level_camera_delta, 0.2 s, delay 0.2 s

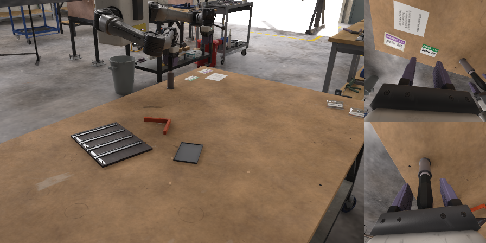R -61 543 1958, 1 100 0, 73 -1 -68, 62. L 167 456 2158, 0 100 0, -45 1 -89, 40. Base. Camera 705, 1 43 90, 100 -2 0

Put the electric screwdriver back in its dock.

R500467500 B500500500
